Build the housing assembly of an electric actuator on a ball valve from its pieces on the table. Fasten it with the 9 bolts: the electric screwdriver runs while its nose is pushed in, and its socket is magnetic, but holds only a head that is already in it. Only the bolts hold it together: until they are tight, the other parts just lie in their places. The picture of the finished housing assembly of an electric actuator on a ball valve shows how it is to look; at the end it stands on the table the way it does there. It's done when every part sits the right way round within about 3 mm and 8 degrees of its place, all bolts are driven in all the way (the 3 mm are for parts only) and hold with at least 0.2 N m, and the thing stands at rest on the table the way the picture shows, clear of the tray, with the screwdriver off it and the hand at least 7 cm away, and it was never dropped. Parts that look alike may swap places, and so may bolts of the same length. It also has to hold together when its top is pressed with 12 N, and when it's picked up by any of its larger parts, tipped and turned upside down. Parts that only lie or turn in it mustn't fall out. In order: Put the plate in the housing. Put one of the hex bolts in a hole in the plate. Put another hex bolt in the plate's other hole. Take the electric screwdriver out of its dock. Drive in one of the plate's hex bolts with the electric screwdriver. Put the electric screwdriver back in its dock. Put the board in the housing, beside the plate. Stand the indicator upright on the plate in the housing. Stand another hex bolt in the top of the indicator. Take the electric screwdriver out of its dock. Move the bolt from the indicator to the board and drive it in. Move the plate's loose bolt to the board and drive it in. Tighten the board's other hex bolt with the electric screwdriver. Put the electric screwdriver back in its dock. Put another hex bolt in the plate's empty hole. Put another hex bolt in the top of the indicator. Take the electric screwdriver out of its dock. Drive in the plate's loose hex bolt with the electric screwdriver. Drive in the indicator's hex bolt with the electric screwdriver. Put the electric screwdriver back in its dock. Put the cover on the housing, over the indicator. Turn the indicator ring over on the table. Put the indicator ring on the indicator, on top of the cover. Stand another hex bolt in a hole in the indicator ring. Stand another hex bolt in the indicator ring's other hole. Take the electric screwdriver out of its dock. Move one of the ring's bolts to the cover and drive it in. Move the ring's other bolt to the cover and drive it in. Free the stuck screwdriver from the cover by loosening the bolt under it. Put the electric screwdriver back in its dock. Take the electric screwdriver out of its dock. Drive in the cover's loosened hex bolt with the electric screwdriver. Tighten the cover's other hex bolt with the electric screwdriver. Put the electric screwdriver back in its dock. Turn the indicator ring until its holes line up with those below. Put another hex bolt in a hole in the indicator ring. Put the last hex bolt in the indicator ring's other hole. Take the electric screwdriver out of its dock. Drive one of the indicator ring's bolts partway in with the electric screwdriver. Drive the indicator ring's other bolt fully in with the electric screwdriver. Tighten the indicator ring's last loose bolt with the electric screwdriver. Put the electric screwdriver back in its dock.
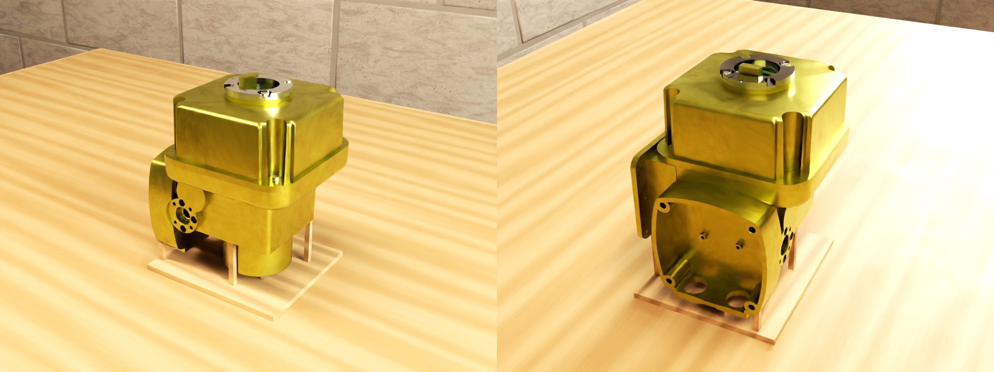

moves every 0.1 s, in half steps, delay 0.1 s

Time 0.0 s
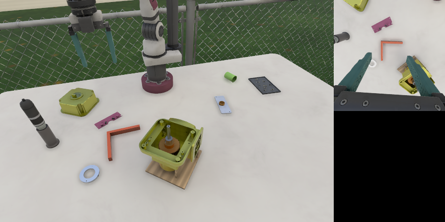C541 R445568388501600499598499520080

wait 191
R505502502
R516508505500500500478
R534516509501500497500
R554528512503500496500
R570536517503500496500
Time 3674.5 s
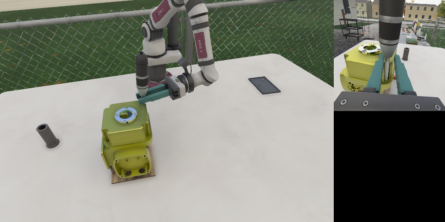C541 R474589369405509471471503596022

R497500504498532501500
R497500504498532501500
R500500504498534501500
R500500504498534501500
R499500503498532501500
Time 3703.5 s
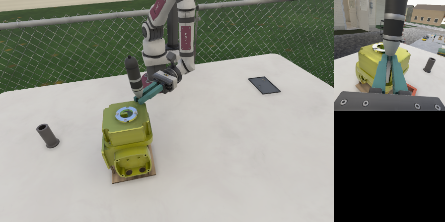C541 R474589366433509427426497567010

hold
hold
hold
hold
hold
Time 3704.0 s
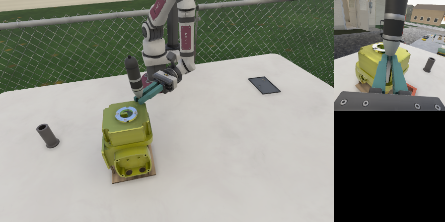C541 R474589366432509427426497568010

hold
hold
hold
hold
hold
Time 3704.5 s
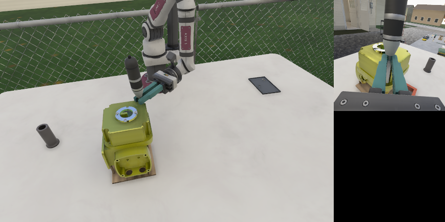C541 R474589366433509427426497567010

hold
R496500497498500501515
R496500497498500501512
hold
hold
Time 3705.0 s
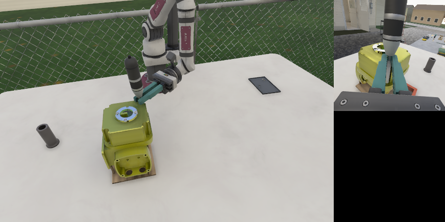C541 R473589366433508427426498568022

R500498500501504502500
R498498501500516500500
R497500504500530500500
R498500505500538500500
R498500505500538500500
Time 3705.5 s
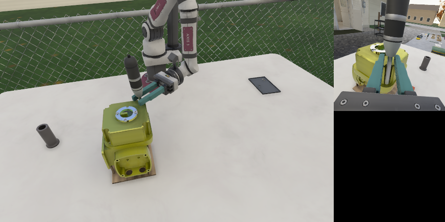C541 R473589366422508438437497578022

R497498504500538500500
R496498505503538501500
R497500506503538501500
R498500505500538500500
R498500505500538500500
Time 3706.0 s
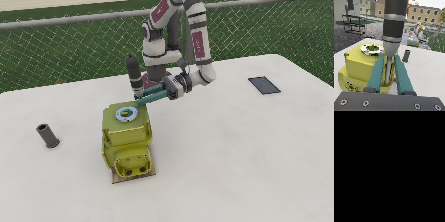C541 R473589368405509469468496595022

R498500505500536500500
R498500505501536502500
R498498505501536502500
R498498505500538500500
R500498504500538500500
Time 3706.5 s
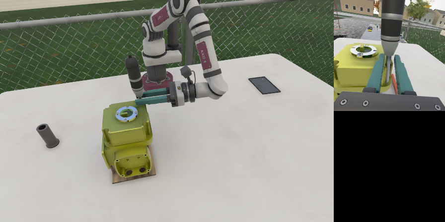C541 R473589369400509503502495600022

R500500504501538502500
R500500504501534502500
R500500504500520500500
hold
R500500500500500500500
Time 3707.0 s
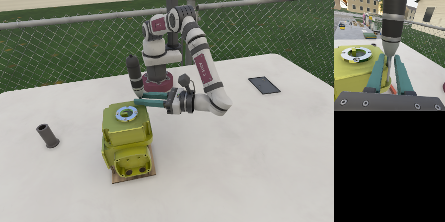C541 R473589370405510529529494596022

R500500500500500500478
hold
hold
R500500500
hold
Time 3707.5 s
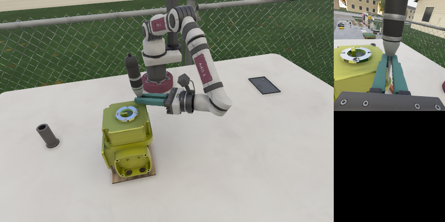C541 R473589370405510529528494596010

hold
R500500500500498500500
R499500498501486502500
R500500496501470502500
R500500496500464500500
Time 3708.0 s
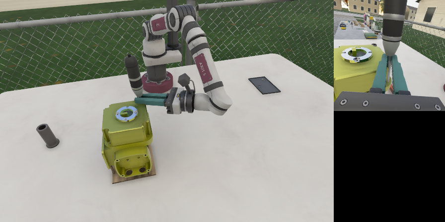C541 R473590370403509522521494598010

R503500496500464500500
R503500496500464500500
R503500496500462500500
R503500496500462500500
R504498495500464500500
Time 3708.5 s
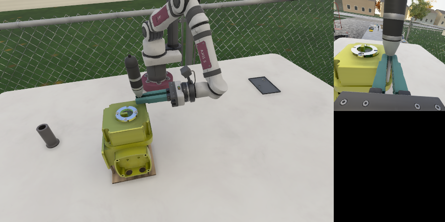C541 R473590369401509487486495599009

R504498495500464500500
R504498495500464500500
R503498496501464502500
R503498496501464502500
R503498496500464500500
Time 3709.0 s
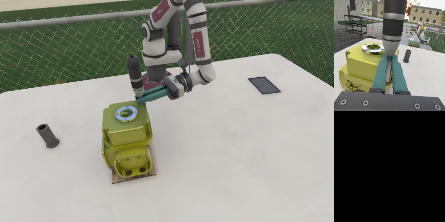C541 R473590367412509454453495588009

R503496496500464500500
R503496496498464501500
R503496496498466501500
R502498499498480501500
hold
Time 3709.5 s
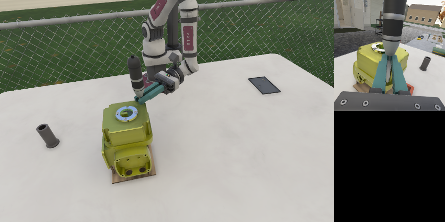C541 R474589366432509427427495568009

hold
hold
hold
hold
hold
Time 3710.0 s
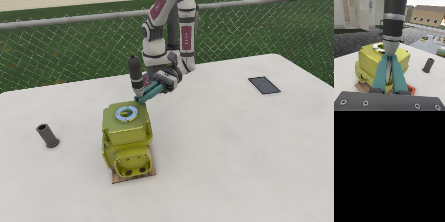C541 R474589366432509427427495568009

hold
hold
hold
hold
hold
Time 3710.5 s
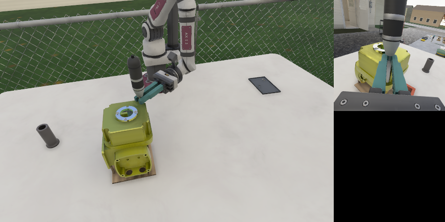C541 R474589366432509427427495568009

hold
hold
hold
hold
hold
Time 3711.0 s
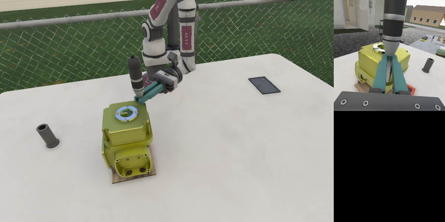C541 R474589366432509427427495568009

hold
hold
hold
hold
hold
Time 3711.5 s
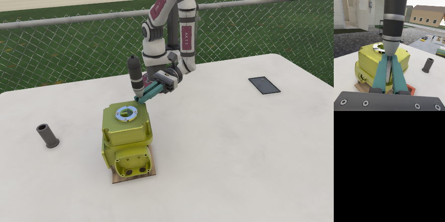C541 R474589366432509427427495568009

R500498500501500502500
hold
hold
hold
hold
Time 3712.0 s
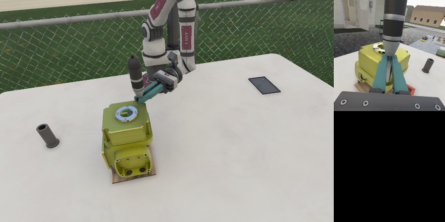C541 R474589366432509427427494568009

hold
hold
hold
hold
hold
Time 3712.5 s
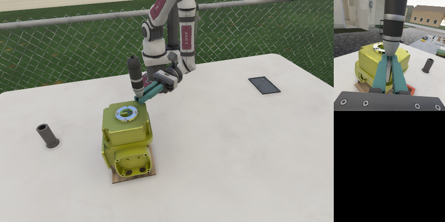C541 R474589366432509427427494568010

R499500498
hold
hold
hold
hold
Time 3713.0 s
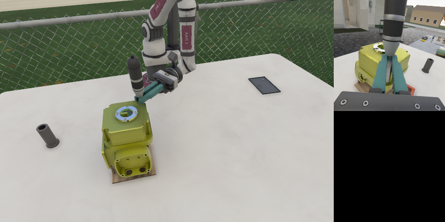C541 R474589366432509427427494568009

hold
hold
hold
hold
hold
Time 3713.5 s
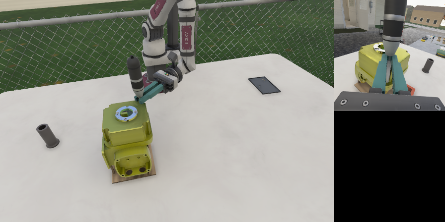C541 R474589366432509427427494568010

hold
hold
hold
hold
hold
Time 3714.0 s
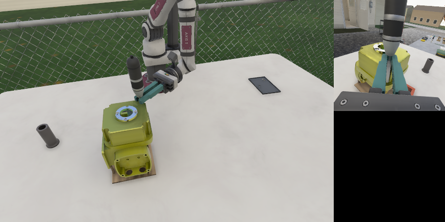C541 R474589367432509427427494568010

hold
hold
hold
R499500498500500500515
R499500498498498501512
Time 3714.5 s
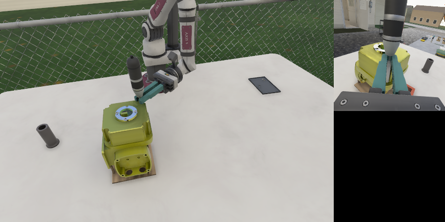C541 R474589367432509427427494568010

R499500498498500501500
hold
R500500500500502500500
R498498501500516500500
R496498502500530500500
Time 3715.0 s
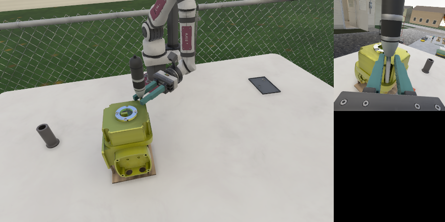C541 R474589366431508429428495569022

R497500504500536500500
R498500505500538500500
R497500506500538500500
R497500506500536500500
R497498504500536500500
